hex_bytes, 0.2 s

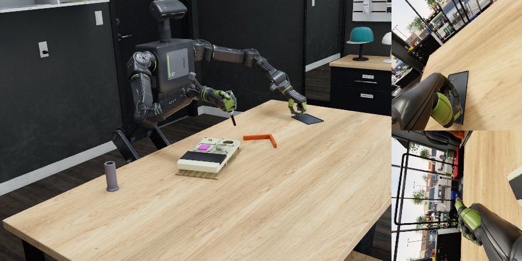R 150 443 1728, 95 -28 -15, 1 49 -87, 0, tips 54 100 77, 22 32 65, 5 28 63, -11 27 62, -27 37 70. L 490 713 2233, 8 99 -9, -80 11 58, 0, tips 17 -39 106, 19 -51 108, 7 -44 67, -10 -41 60, -21 -41 55. Base. Camera 731, -2 32 95, 100 6 0

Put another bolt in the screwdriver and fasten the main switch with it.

7937A297B8487C2938FFF8008008008008008008008008008008008008008008008F58978107BA848B59FFF800800800800800800800800800800800800800800800800800800
